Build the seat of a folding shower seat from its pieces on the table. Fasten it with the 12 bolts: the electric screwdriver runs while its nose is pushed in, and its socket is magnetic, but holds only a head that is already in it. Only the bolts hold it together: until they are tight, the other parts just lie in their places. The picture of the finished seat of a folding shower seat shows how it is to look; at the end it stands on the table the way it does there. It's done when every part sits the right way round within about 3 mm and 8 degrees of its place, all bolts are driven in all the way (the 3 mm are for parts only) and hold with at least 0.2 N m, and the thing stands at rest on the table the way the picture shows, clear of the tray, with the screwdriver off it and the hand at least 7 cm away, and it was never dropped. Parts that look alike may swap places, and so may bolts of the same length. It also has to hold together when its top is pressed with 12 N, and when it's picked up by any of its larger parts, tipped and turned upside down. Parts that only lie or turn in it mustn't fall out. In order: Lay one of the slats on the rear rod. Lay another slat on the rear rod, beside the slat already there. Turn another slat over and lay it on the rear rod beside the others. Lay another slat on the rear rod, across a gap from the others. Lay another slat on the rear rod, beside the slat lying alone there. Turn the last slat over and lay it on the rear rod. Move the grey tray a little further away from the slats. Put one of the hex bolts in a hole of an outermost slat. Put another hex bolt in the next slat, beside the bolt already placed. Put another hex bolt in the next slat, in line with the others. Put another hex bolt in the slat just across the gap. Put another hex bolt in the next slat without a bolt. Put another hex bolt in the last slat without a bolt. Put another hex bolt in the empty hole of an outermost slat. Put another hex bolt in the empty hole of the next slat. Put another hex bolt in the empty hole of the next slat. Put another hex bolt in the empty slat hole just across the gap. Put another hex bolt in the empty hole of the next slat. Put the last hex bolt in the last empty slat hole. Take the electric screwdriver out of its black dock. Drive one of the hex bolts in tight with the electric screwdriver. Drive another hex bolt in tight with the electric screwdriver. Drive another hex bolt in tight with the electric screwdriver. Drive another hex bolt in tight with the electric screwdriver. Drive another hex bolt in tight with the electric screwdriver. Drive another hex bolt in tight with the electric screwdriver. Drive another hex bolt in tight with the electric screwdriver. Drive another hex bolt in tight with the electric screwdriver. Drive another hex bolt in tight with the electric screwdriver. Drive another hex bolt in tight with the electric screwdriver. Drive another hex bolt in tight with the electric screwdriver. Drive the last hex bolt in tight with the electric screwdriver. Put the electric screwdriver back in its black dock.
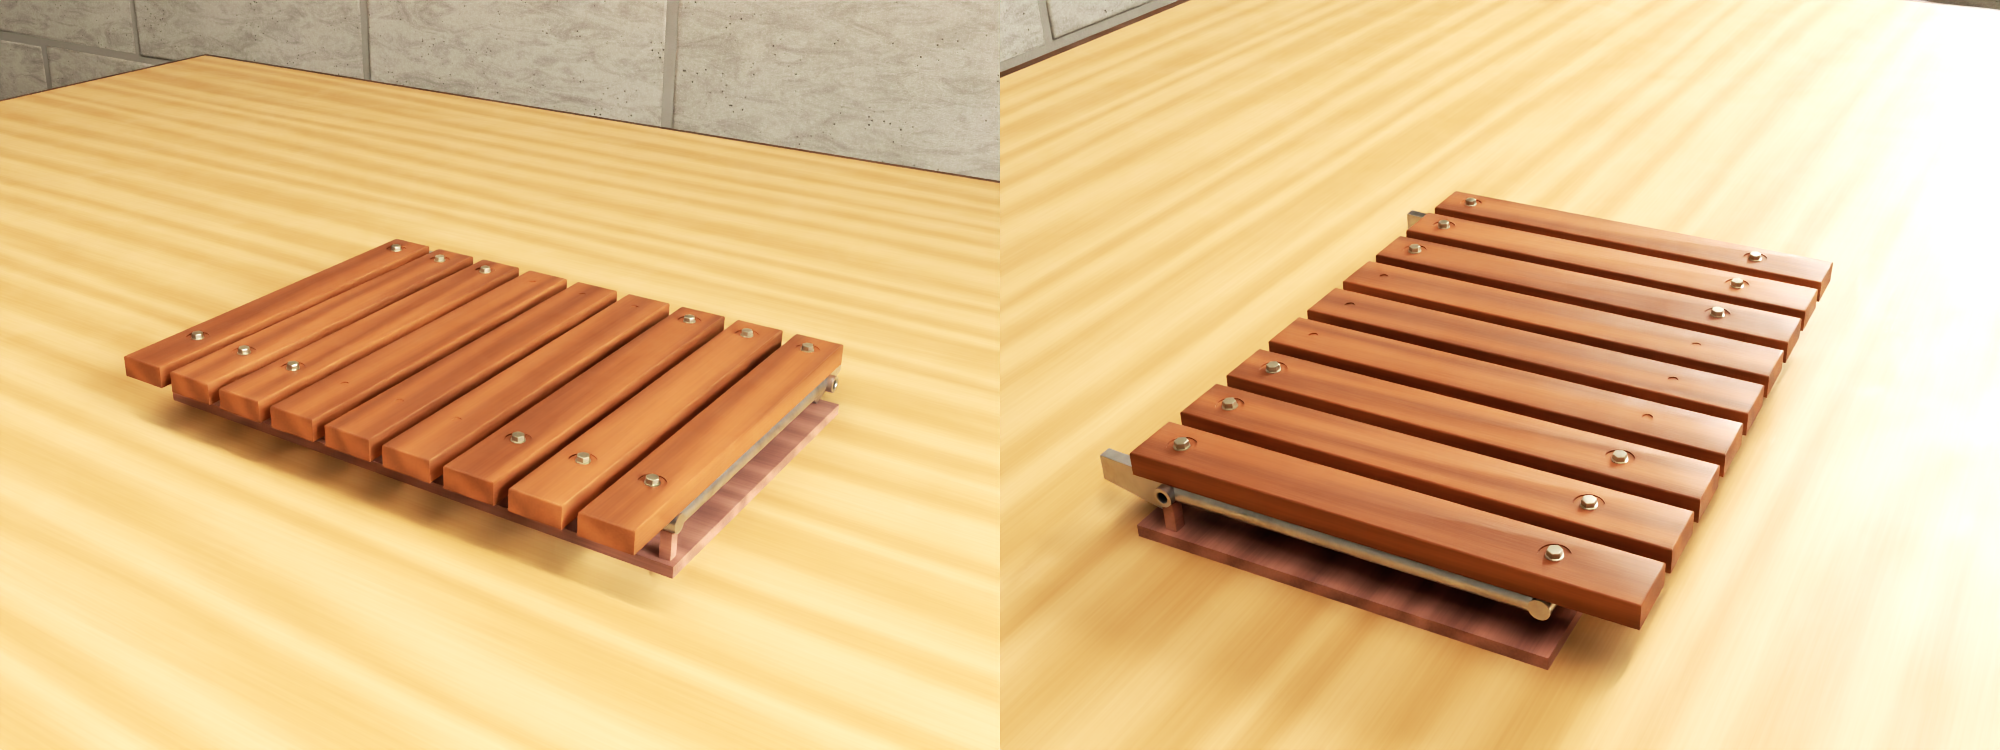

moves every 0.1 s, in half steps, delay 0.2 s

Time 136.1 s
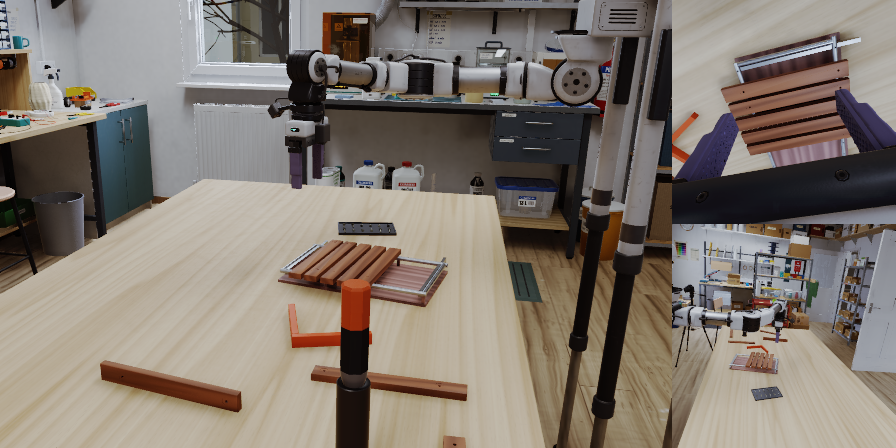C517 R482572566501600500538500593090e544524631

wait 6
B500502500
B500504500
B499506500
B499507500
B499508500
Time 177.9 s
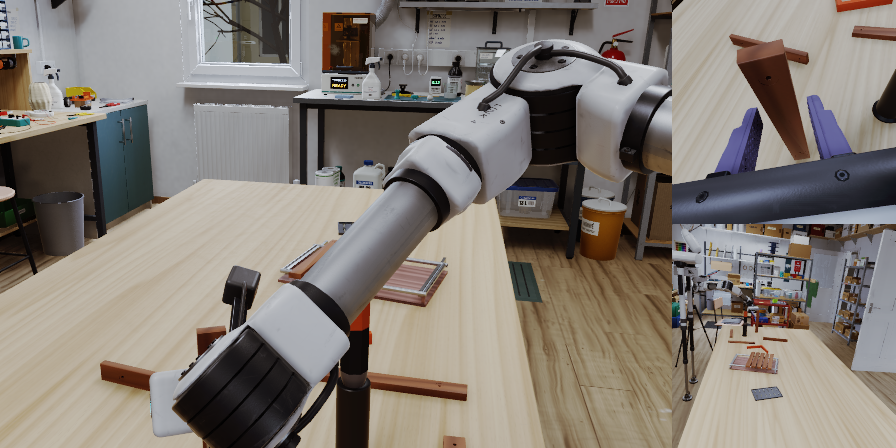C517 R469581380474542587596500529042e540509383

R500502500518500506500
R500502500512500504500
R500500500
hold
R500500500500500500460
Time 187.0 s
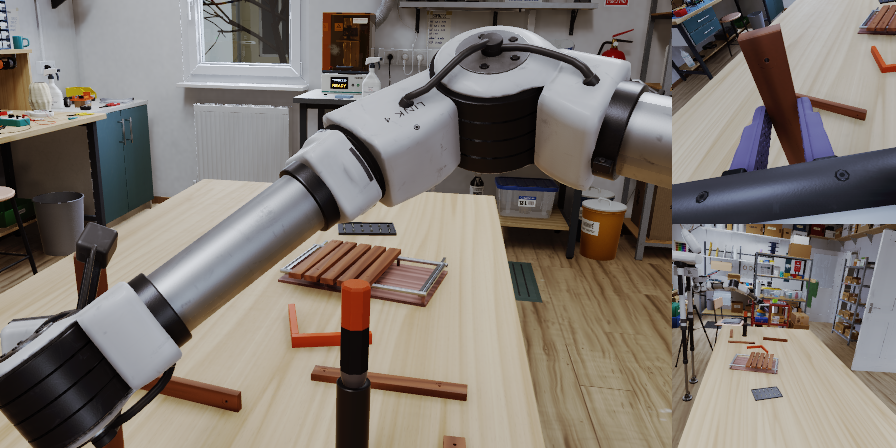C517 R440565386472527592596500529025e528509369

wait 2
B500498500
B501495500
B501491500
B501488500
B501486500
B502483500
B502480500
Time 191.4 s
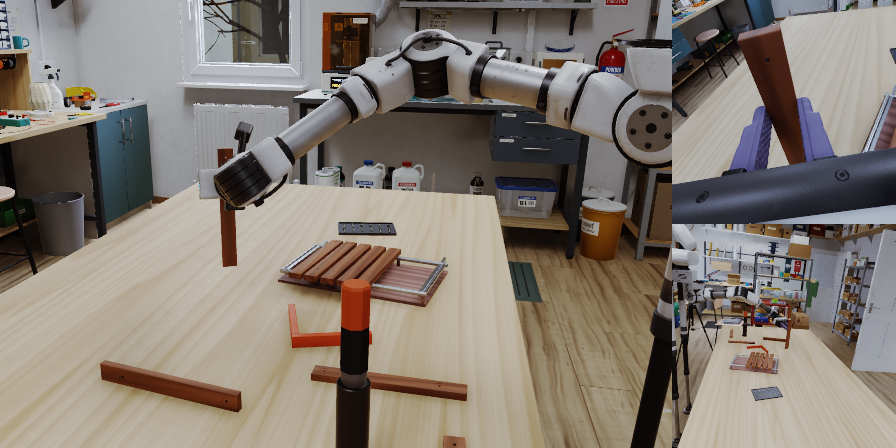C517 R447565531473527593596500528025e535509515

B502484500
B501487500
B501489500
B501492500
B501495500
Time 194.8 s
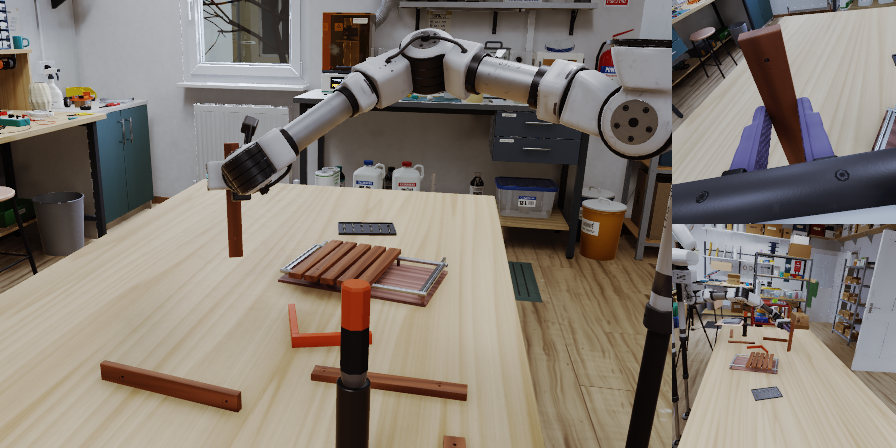C517 R448565542474534590596500527025e537508525

R507500508465504490500
R509500509463504490500
R507500508463504490500
R507500508463504490500
R505500506461504492500
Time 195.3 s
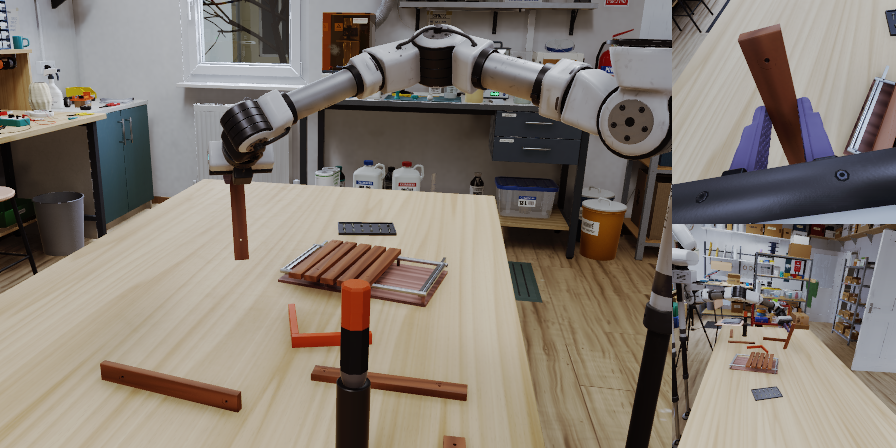C517 R450565544481560577597499525025e542506531

R505500506461504492500
R507502508463504493500
R507502508463504493500
R509502509461504492500
R512506511463506493500
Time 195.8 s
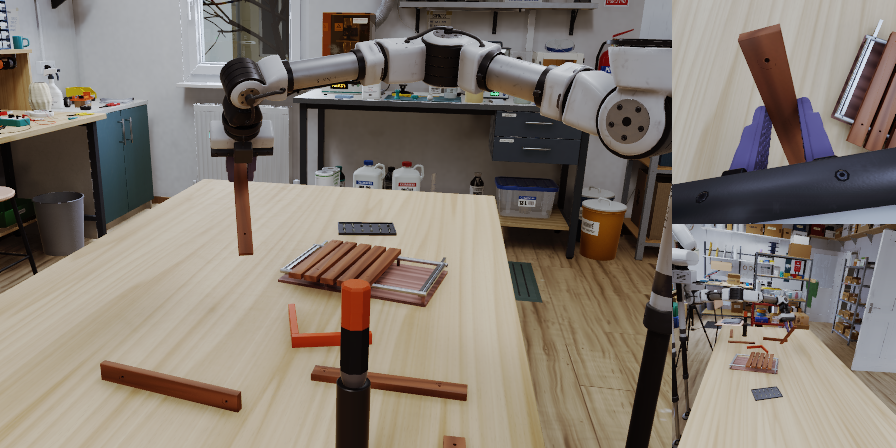C517 R452565545489585552598500521025e546508536

R519516519465510494500
R527528527468514494500
R536540536471520496500
R541552542472524497500
R547558547471526499500
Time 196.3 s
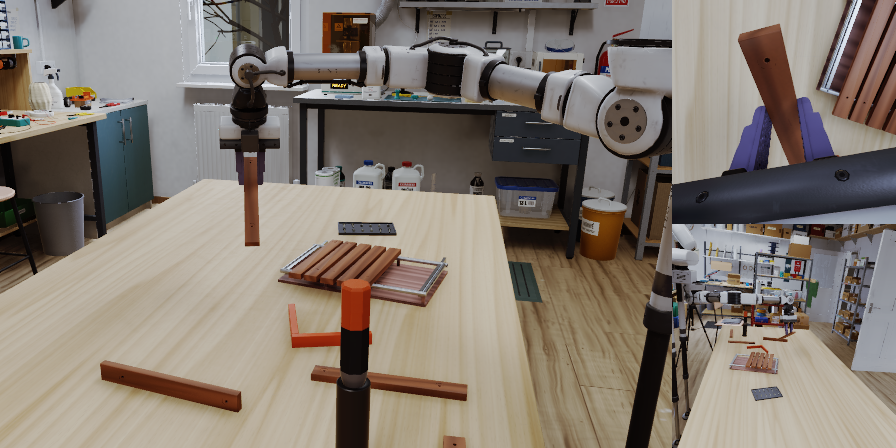C517 R459573552498598520600500507025e550515540

R547560547472526502500
R545562547473526503500
R543562549473528503500
R545560550472528504500
R547556551474526506500
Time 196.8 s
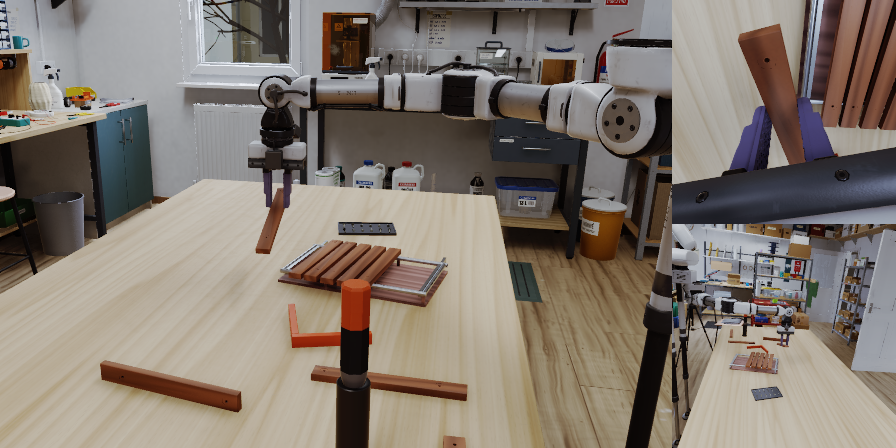C517 R470587564499600497599501485025e559526548

R543552549475524507500
R536548539480522507500
R526544526486516505500
R517538515490508503500
R506532505496504502500
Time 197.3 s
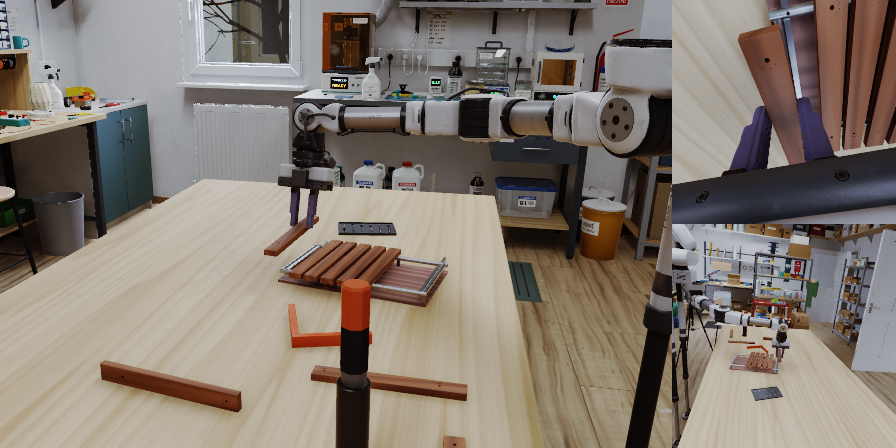C517 R481602576490597477593501464025e569537552

R502524501
R500516500
R502508501
hold
hold
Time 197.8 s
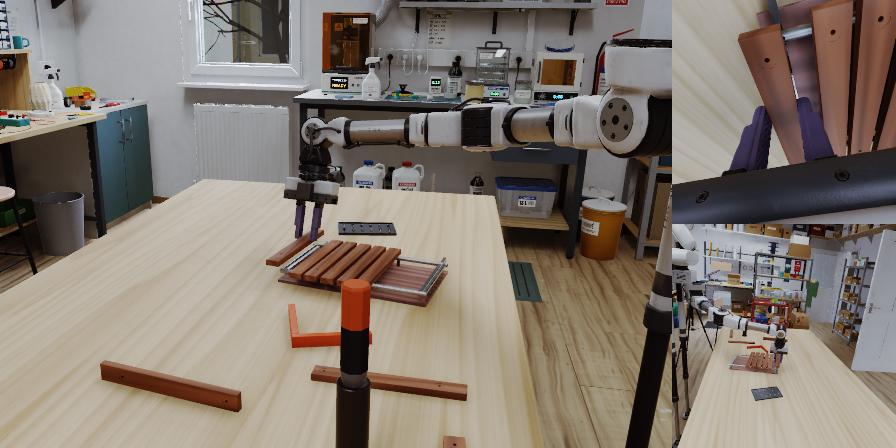C517 R481607576489597476593501462025e569540552

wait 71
R500502500
R500504500498500499500
R501506498
R501508498
R503510500501500498500
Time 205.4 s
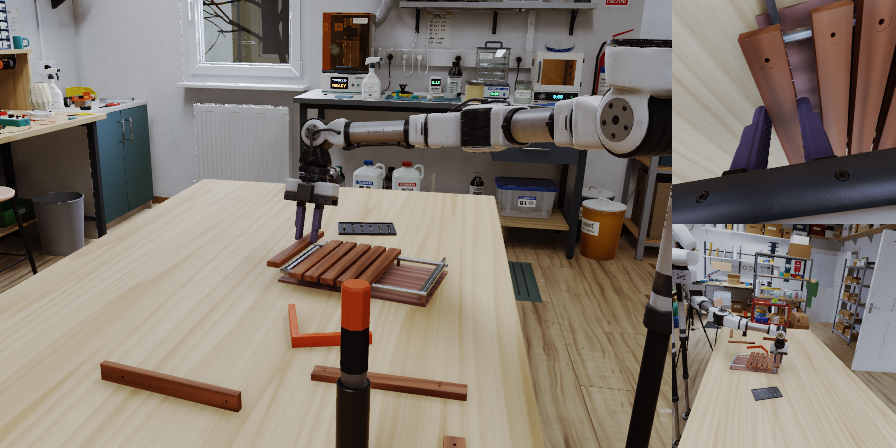C517 R481608576490596476593500462025e569541552

R501510498
R500510497
R500510500
R500510500
R500508500
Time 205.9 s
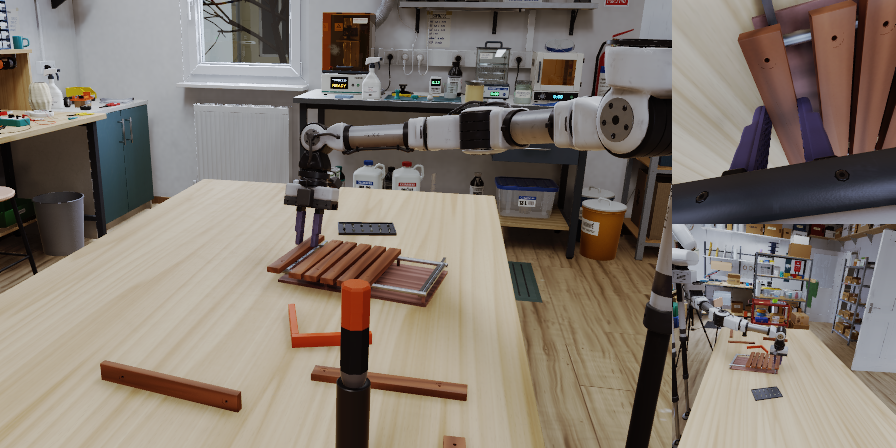C517 R482611576490597476593500462025e568542551

R500506500
R500504500
R500504500
R500506500
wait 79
R500506500500500500514
R500506500500500500508
hold
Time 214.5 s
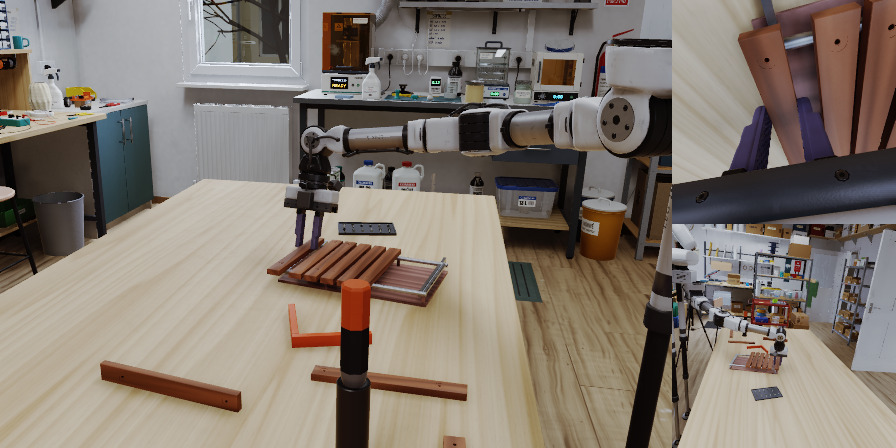C517 R481612576490596476593500462025e568542551

hold
hold
hold
hold
R500494500
R500488500500498500500
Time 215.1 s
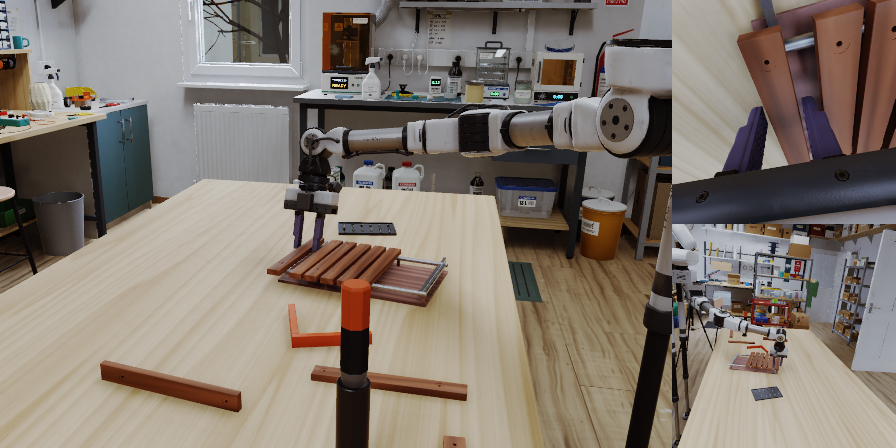C517 R481612576490596476593500462033e568543551

R500480500
R499478502501494498500
R498482499503482500500
R496490495506472499540
R494496495506468499540
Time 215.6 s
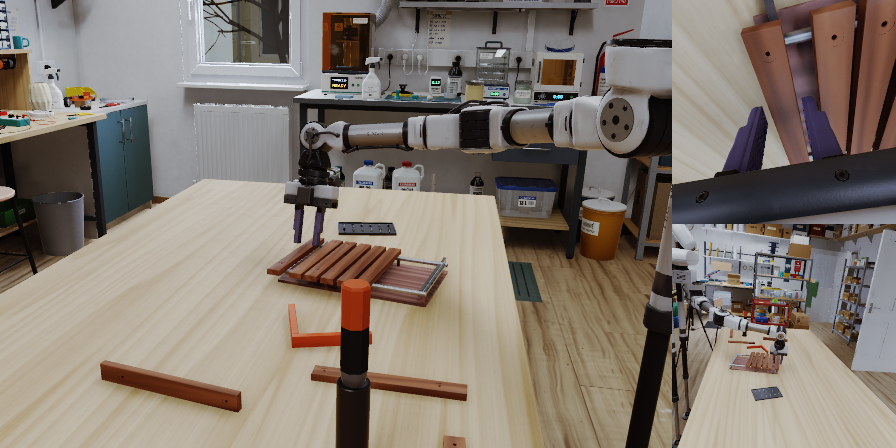C517 R481608576492597476595500469033e567540551

R491500496506464499540
R492502494506462499540
R490502493506464499540
R492500494507464500540
R492500494507462500529
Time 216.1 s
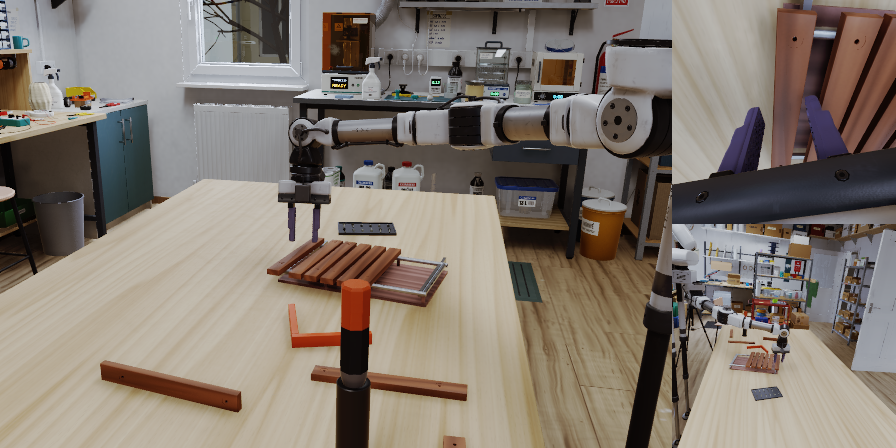C517 R479608574500598480600500501060e561538548

R492500494507462500500
R492500494506464502500
R494500495506464502500
R494500495506464502500
R492498494506464502500
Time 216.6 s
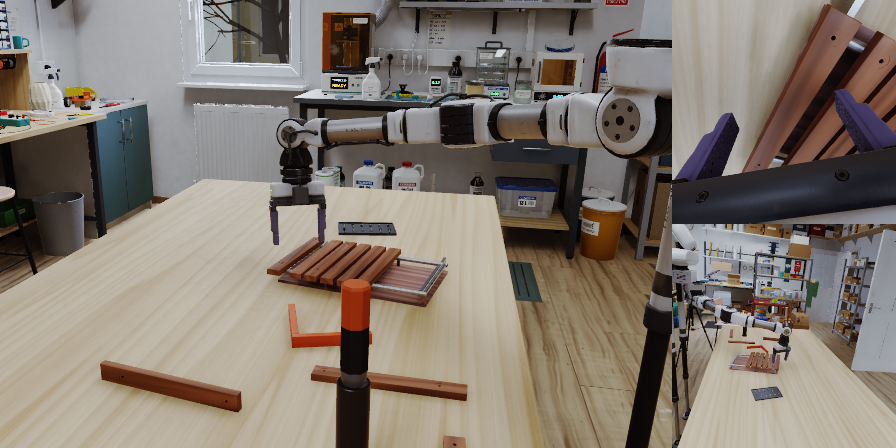C517 R477608573504599486595500532089e557537546

R490498493505462504500
R492500494505462504500
R492500497505464504500
R491500496505464504500
R491500496504464505500
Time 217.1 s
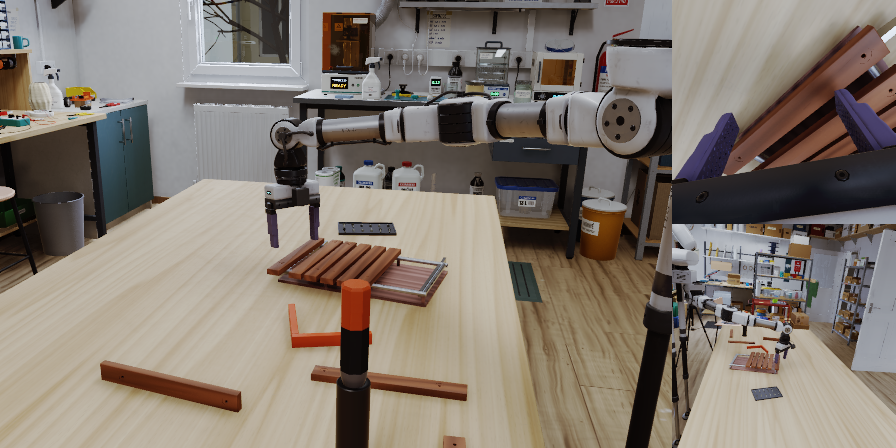C517 R475607571505600494575500566089e557536546

R491500496504464505500
R491500496504464505500
R492500494504464505500
R492502494504466505500
R494506498502476504500
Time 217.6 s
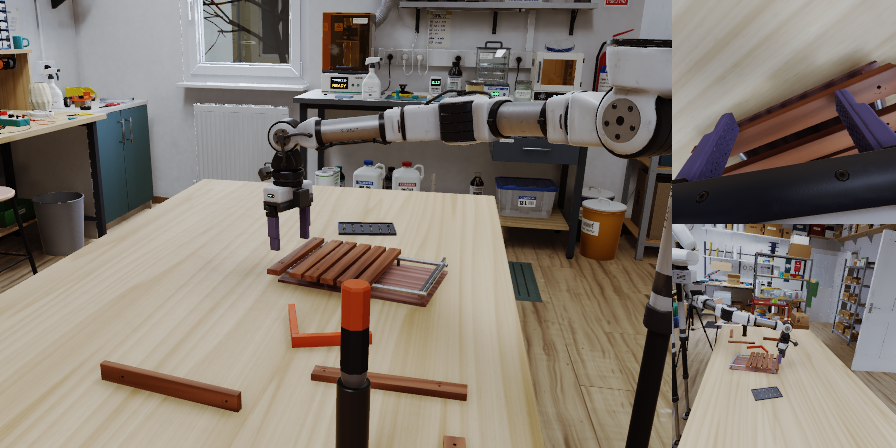C517 R472607570502600499549500587089e558536546

R496512499500486503500
R500518500
R501518498500498500500
R501514498
R500510500
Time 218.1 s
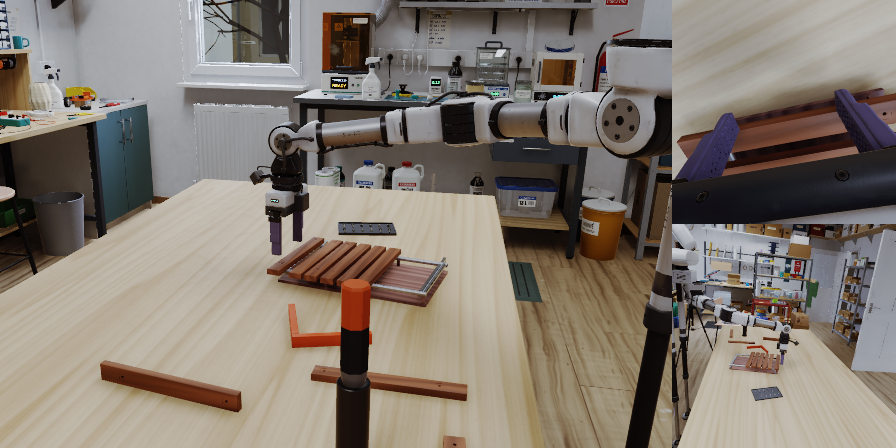C517 R472610569500600500537500593089e559537547

hold
hold
hold
hold
hold
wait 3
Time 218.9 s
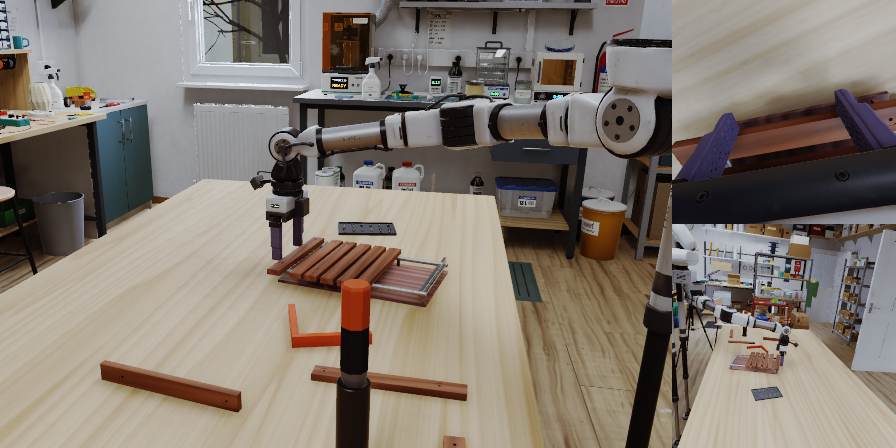C517 R472612569500600500537500593089e558538546

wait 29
R503500500
R506500499
R507498498
R507498498
R508500496
R510502497
R508502499
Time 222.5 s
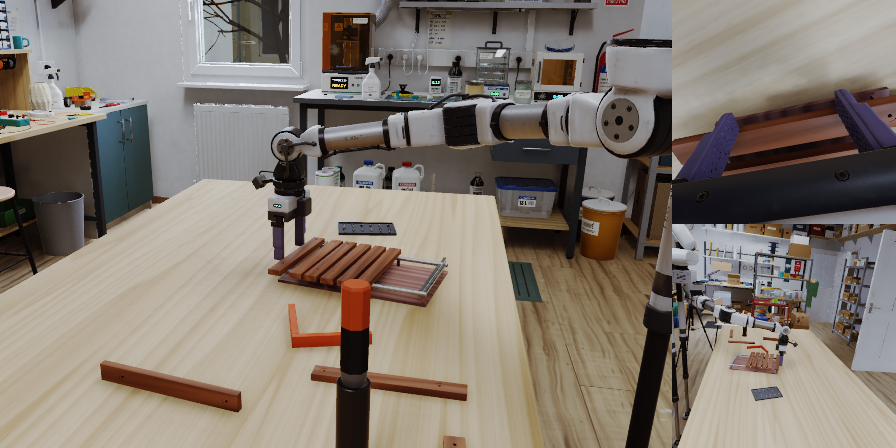C517 R473612569500600500537500593089e561538548

R507502498
hold
hold
R503500500
hold
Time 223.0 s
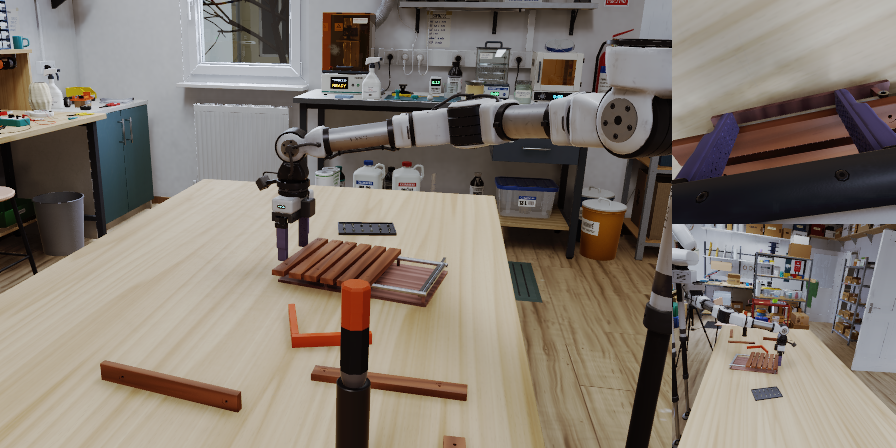C517 R475612568500600500537500593089e562538549

hold
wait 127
R500498500
R498496499
R497484500
R497472500
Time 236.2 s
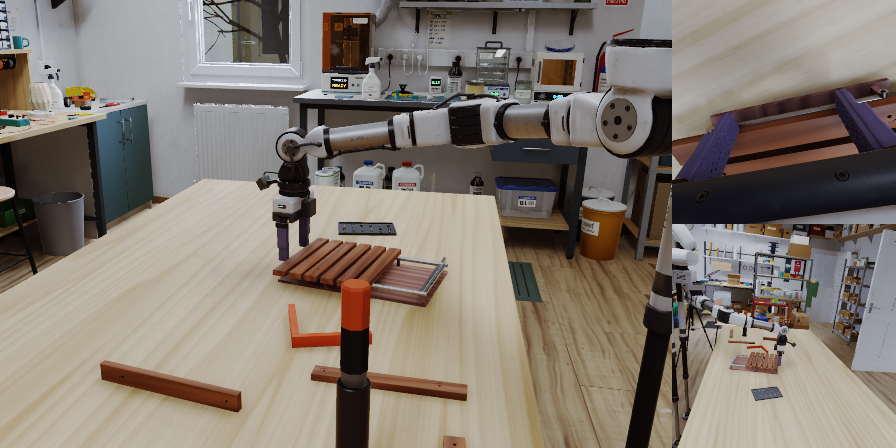C517 R475612568500600500537500593089e563538549

R501464488
R507462473500500500470
R514468451498498499500
R519478427
R522484412498496499500e525498513
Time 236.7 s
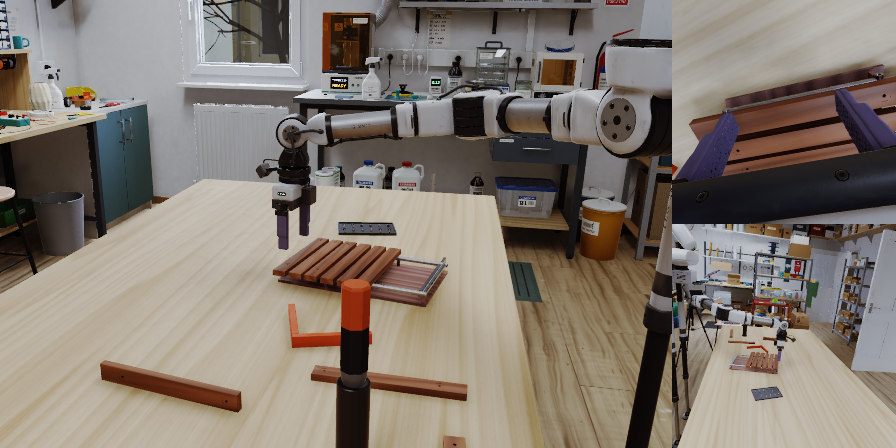C517 R477602560500600500536500593089e566533551

R525484404500496497500
R529488400500496497500
R530490395498496499500
R527492396497496498500
R523492398497496498500
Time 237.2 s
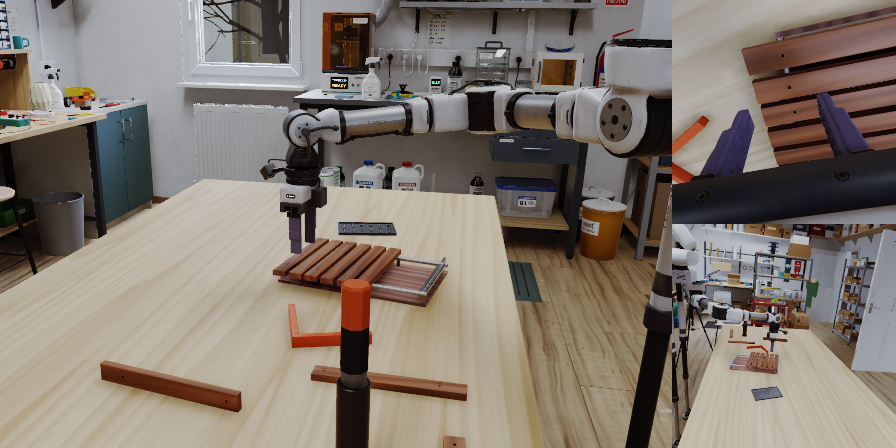C517 R483599536501600500533500594059e571531554

R521492397500496497500
R520490395500496497500
R521490397498496499500e475504487
R522492399498496499500
R520494401498496499500
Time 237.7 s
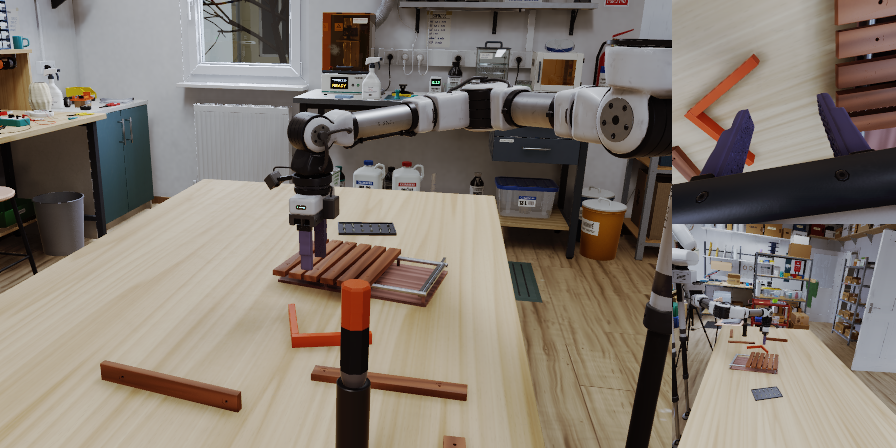C517 R489596508503600499530500595059e567531552

R523494401498496496500
R524490399500496497500
R526484397498496499500
R524484396498496499500
R525488394498496499500
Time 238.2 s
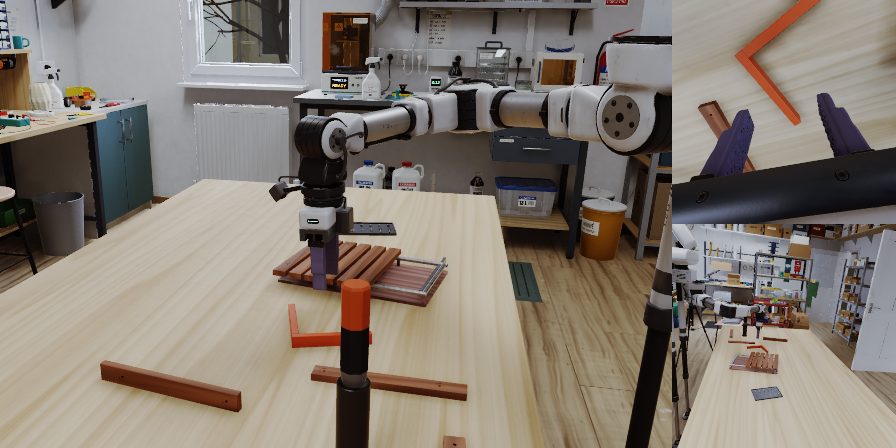C517 R495594481504600499526500596059e557530546

R523492401500496497500
R521494411500496497500e452508457
R515494432
R511496454498498499500
R506496475
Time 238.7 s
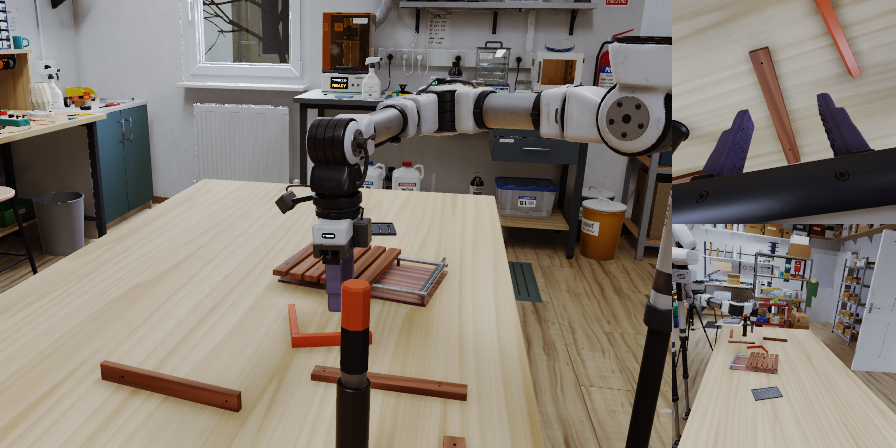C517 R501591456506600499523500597059e544530535

hold
hold
hold
hold
hold
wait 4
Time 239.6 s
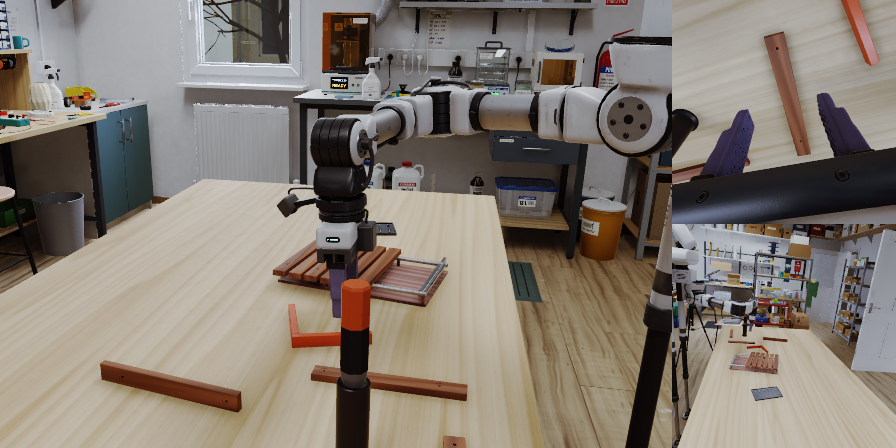C517 R502591453506600498523500597059e542530534

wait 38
R500506500500500500484
R503516500500500503500
R505534496
R509554494502500504500
R512570494501500506500
R514574495501498506500
R511570498501500506500
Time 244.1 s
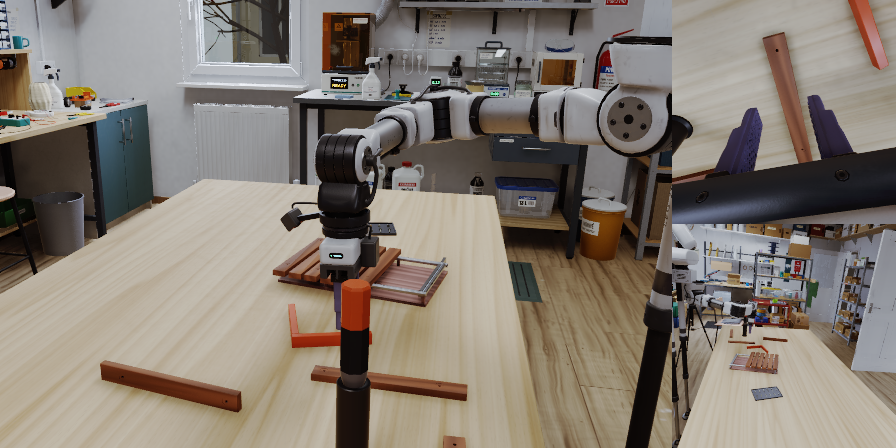C517 R504602452503600499523500597043e542535533

R508560499
R507546500
R506536499
R503526500
R500514500
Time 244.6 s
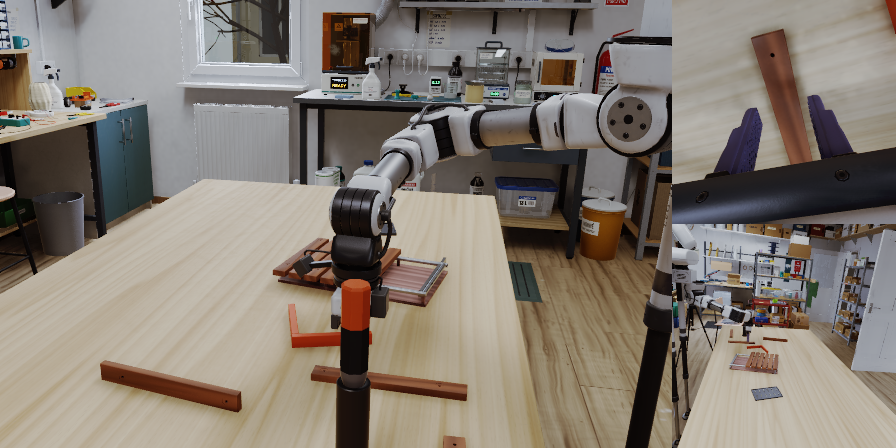C517 R506617452501600500523500597043e544542533

R499506502
hold
hold
R500500500500500500460
R500500500500498500460
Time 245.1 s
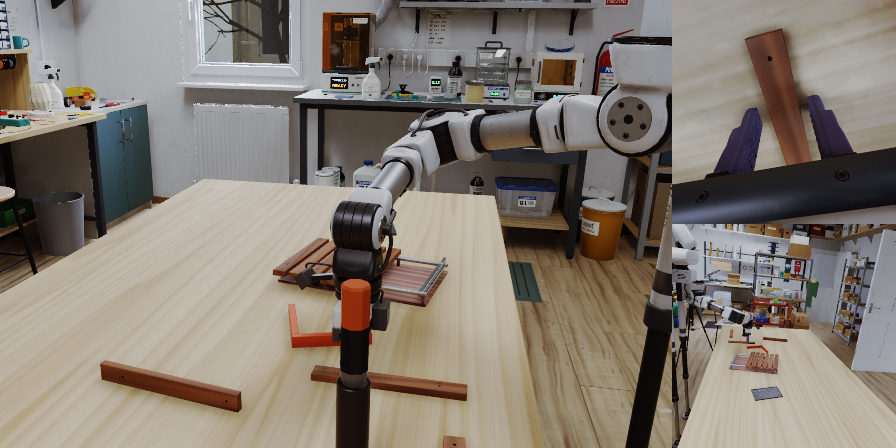C517 R506619452501600500522500597043e544543533

R500500500500498500460
hold
R500500500500502500468
hold
hold
hold
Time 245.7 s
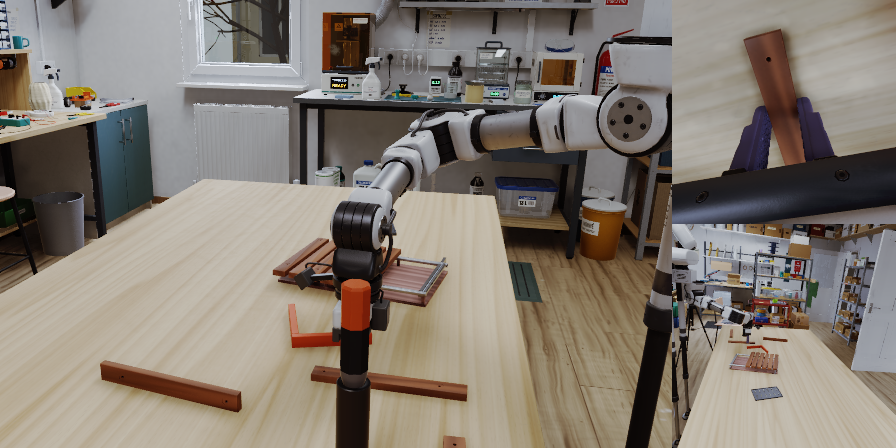C517 R506619452501600500523500597025e544543533

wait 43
R500494500
R500484500
R500470503
R504456508500504500500
R508450523500512500500e519482524
R511450543500520500500
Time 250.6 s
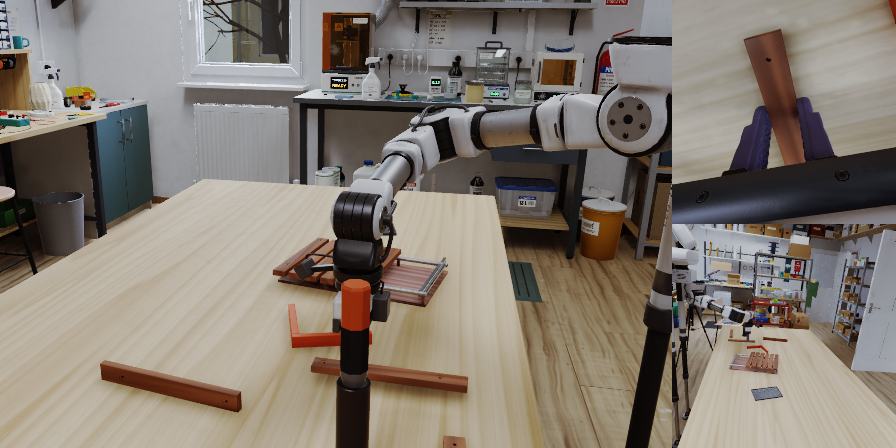C517 R506613453500600500524500597025e544540534

R514458562500528500500
R517468575501534498500
R522478578501538498500
R522486578500538500500
R524494579500538500500
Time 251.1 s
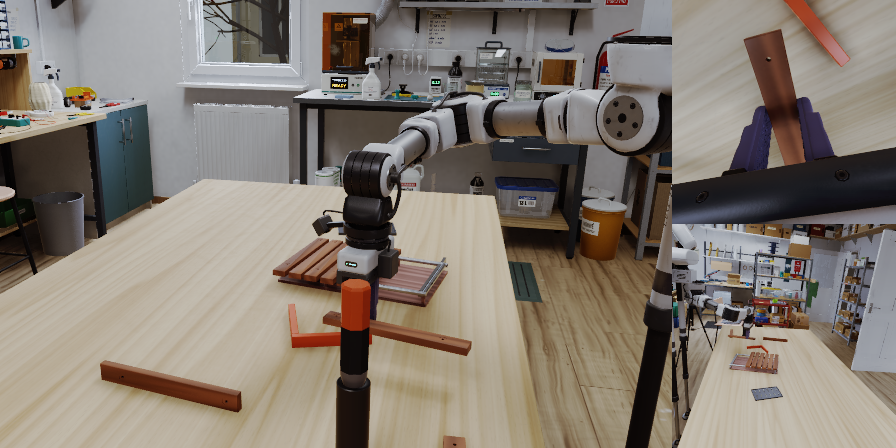C517 R510603470500600500549500587025e558535546

R524498582500538500500
R524500582501538498500
R524502582501538498500e579504531
R524502579500538500500
R525500578500538500500
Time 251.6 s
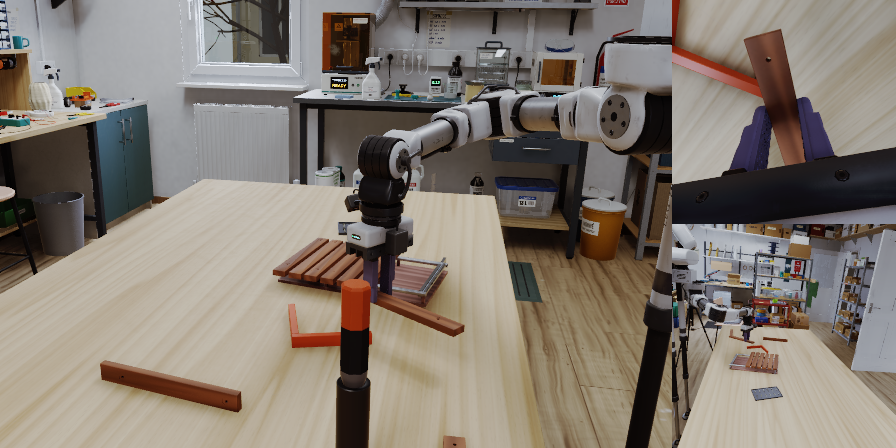C517 R518602494500600500579500562025e579535557

R525498578500538500500
R523498577500538500500
R523498577500538500500
R523496577501538498500
R523496577501538498500
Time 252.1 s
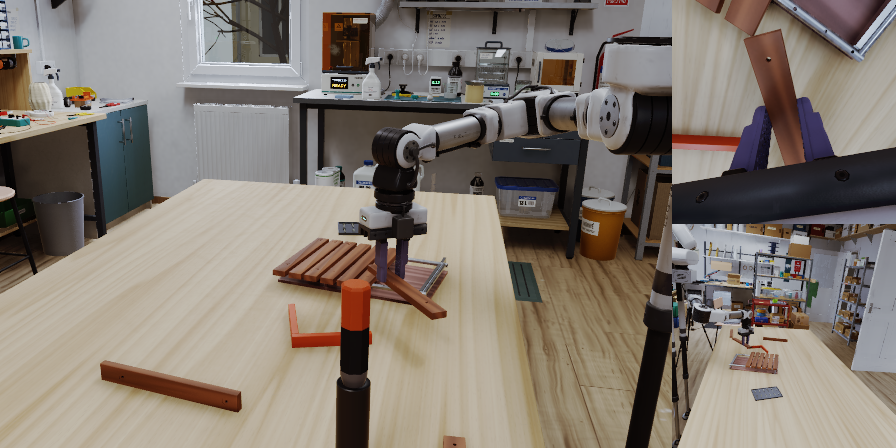C517 R524602515500600499595501530025e600534561

R522498578500538500500
R523500581500538500500
R521502583500538500500
R520500581500538500500e545506496
R519498579500538500500
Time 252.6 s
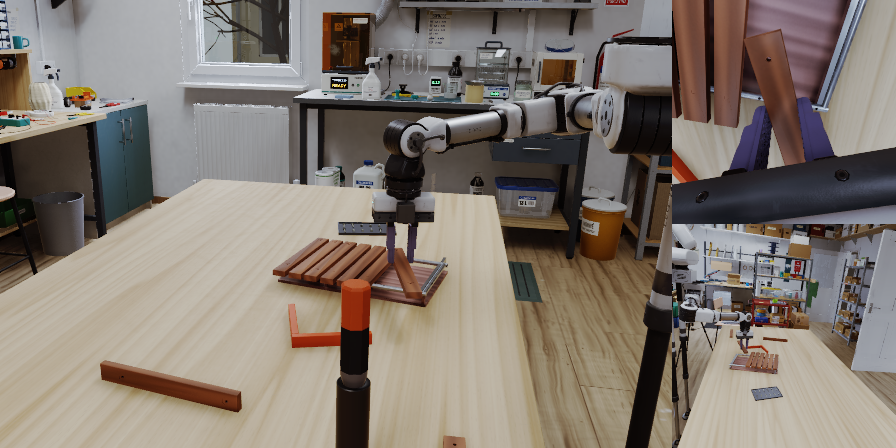C517 R530602534500600499600500498025e616533561

R517498575501536498500
R516498569501534498500
R515506553500526500500
R513514539500518500500
R507522520500510500500
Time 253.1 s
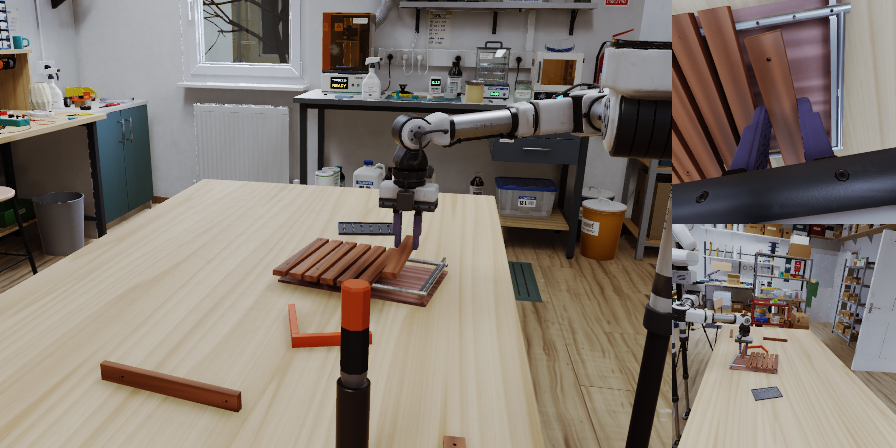C517 R535602553500600499594500466025e624533560

R502526507
R500522500
R498514499
R500506500
R500502500
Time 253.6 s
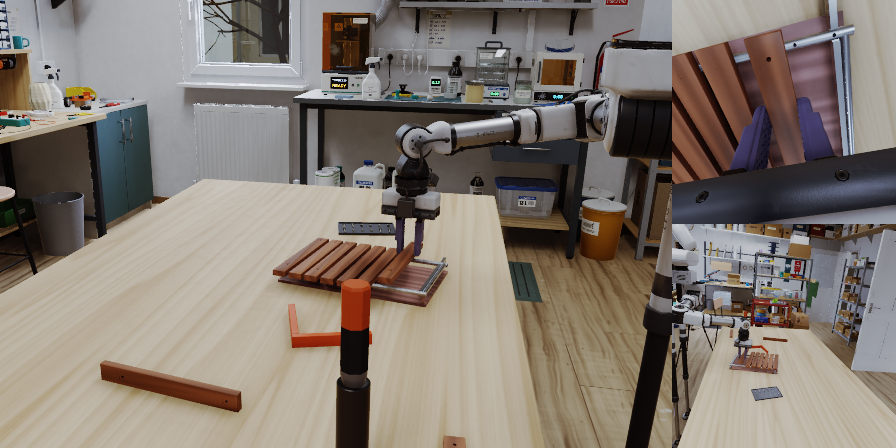C517 R535608555500600499593500462025e625536559

hold
hold
R500500500
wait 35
R500502500
R500504500
R500508500
R500510500
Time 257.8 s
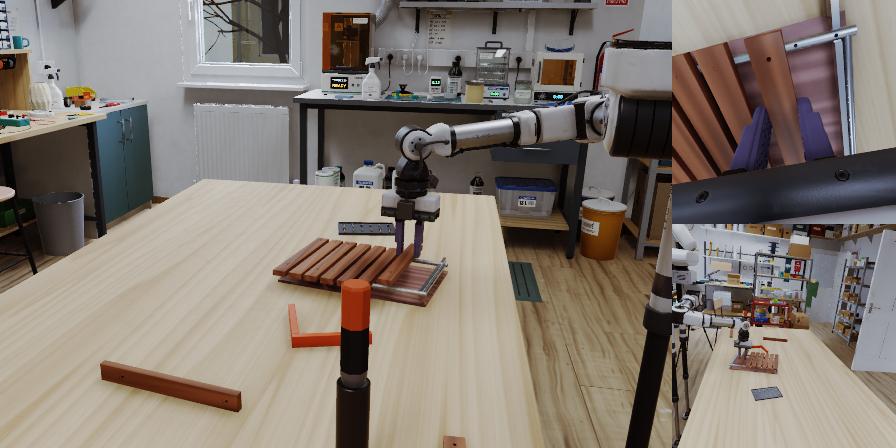C517 R535608556500600499593500462025e625536559

R499512502
R499512502
R497512500
R498508499
R498506499
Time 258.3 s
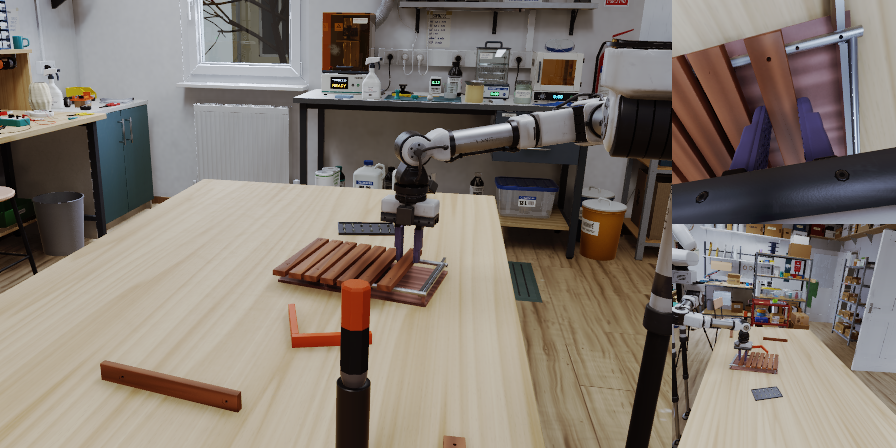C517 R535611556500600499593499462025e624538559

R499506502
R499504502
R500504500
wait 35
R500506500500500500515
R500506500500500500508
hold
hold
hold
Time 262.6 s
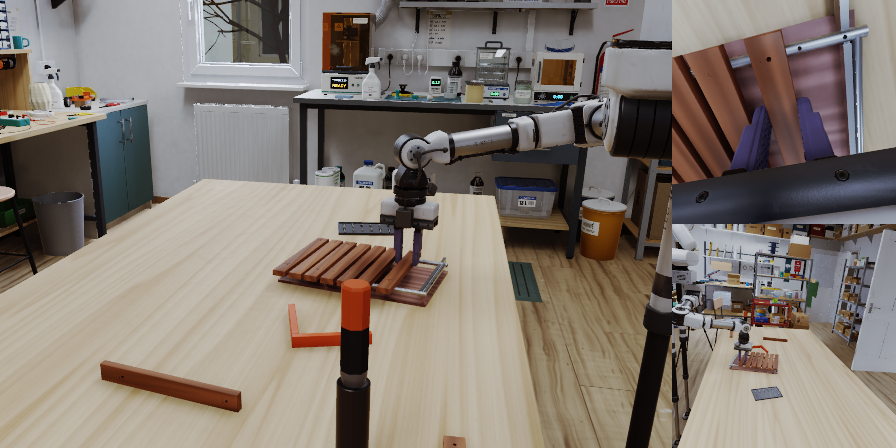C517 R535612556500600499593500462029e624538559

hold
R501498498
R500494500
R500488500
R500480500500498500500
R503478500500494500500
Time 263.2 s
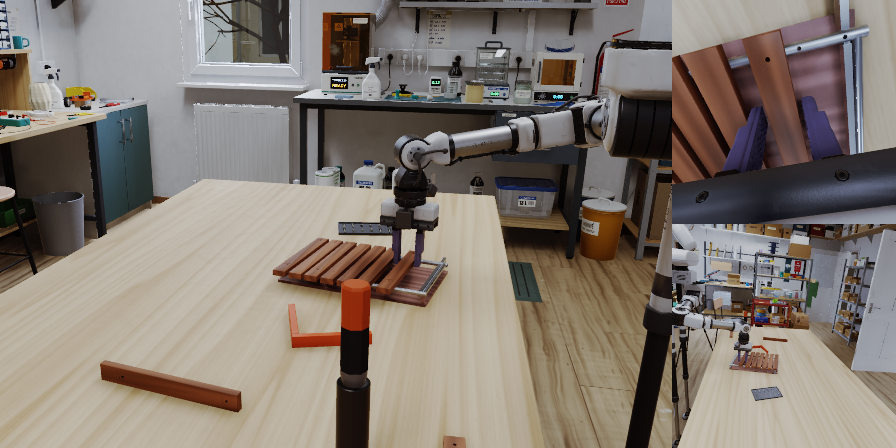C517 R535612556500600499593500462033e624538559

R502482497500484500500
R500490493500474500540
R500496490500468500540
R501500488500464500540
R501500488500462500540
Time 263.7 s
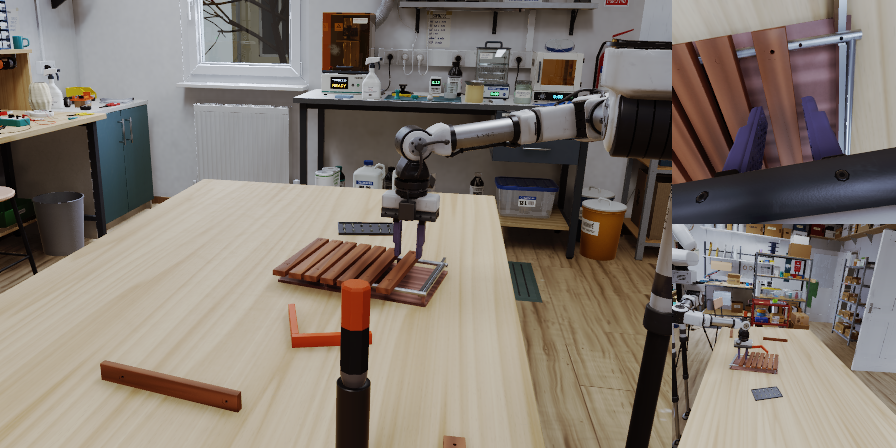C517 R535608554500600499598500479033e625535560

R503500490500462500540
R503500490500464500540
R503500490500464500531e503500500
R503500490500462500500
R503500490500462500500
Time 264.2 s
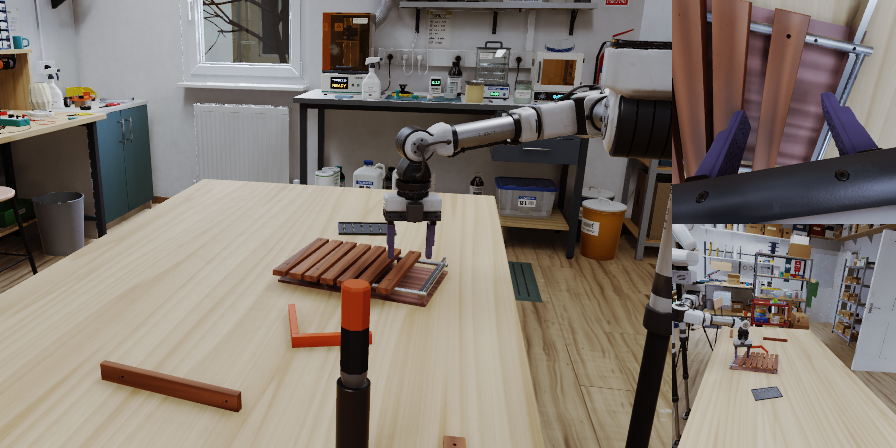C517 R536608551500600500599500514088e625533560

R503502490500464500500
R500502490500464500500
R500502490500464500500
R501500491500462500500
R501498491500462500500
